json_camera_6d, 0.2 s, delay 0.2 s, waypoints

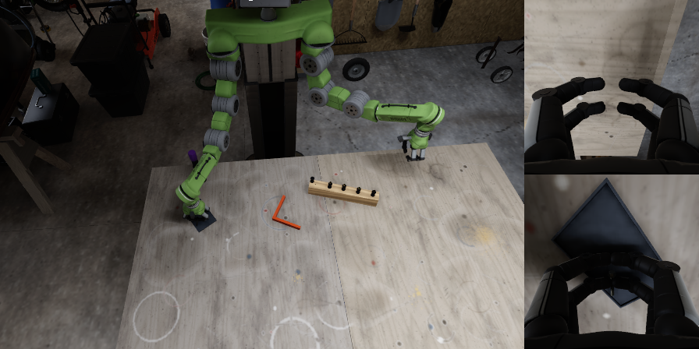R -295 195 1465, -2 51 86, 100 2 1, 0, tips 18 -6 130, 18 6 129, -18 8 130, -18 -8 130. L 664 -86 1426, 7 58 81, -6 -81 58, 16, tips 18 16 131, 18 -16 131, -18 -16 131, -18 16 131. Base. Camera 1286, -7 -58 -81
{"right": {"position": [-0.295, 0.195, 1.465], "rotation": [0.018, -0.861, 0.508, 1.000, 0.024, 0.006], "gripper": 0.000, "thumb": [0.018, -0.006, 0.130], "index": [0.018, 0.006, 0.129], "middle": [-0.018, 0.008, 0.130], "ring": [-0.018, -0.008, 0.130]}, "left": {"position": [0.664, -0.086, 1.426], "rotation": [-0.996, 0.083, 0.022, -0.055, -0.813, 0.580], "gripper": 0.016, "thumb": [0.018, 0.016, 0.131], "index": [0.018, -0.016, 0.131], "middle": [-0.018, -0.016, 0.131], "ring": [-0.018, 0.016, 0.131]}, "base": [0.000, 0.000, 0.000]}

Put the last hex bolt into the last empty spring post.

{"right": {"position": [-0.277, 0.185, 1.441], "rotation": [0.018, -0.861, 0.508, 1.000, 0.024, 0.006], "gripper": 0.000, "thumb": [0.018, -0.004, 0.128], "index": [0.018, 0.002, 0.127], "middle": [-0.018, 0.003, 0.127], "ring": [-0.018, -0.003, 0.127]}, "left": {"position": [0.664, -0.086, 1.426], "rotation": [-0.997, 0.081, 0.016, -0.057, -0.811, 0.583], "gripper": 0.015, "thumb": [0.018, 0.015, 0.131], "index": [0.018, -0.016, 0.131], "middle": [-0.018, -0.016, 0.131], "ring": [-0.018, 0.015, 0.131]}, "base": [-0.001, 0.000, 0.000]}
